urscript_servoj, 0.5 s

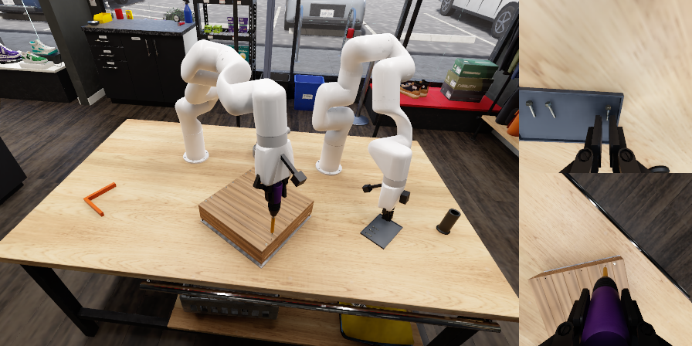R joints 55 37 -29 60 20 77 -14, 592 86 299, 13 12 -98, 68 -73 0, 36. L joints -19 1 -13 157 -15 14 -144, 378 521 42, 10 14 -98, -80 61 0, 8. Camera 1147 87 807, -78 -7 -63, -11 99 3
servoj([0.9524, 0.6465, -0.5114, 1.0455, 0.3412, 1.3419, -0.2439]) # right
rq_move(152) # right
servoj([-0.3290, 0.0111, -0.2242, 2.7371, -0.2692, 0.2366, -2.5150]) # left
rq_move(232) # left

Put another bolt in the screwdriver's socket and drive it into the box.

servoj([0.9645, 0.6332, -0.5112, 1.0972, 0.3374, 1.3045, -0.2481]) # right
rq_move(255) # right
rq_move(229) # left
